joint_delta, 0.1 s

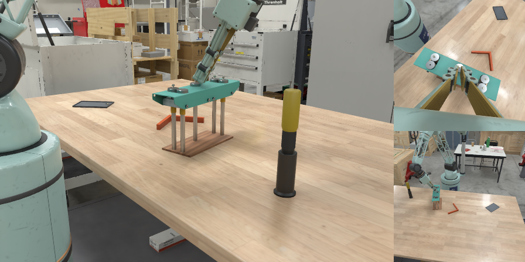R joints 50 25 116 21 63 -153, 445 -331 209, 1 49 -87, 100 -1 0, 8. Torso joints 6. Base. Camera -567 -690 371, 90 33 -30, 35 -94 0

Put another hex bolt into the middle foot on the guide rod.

R499500500500500500492
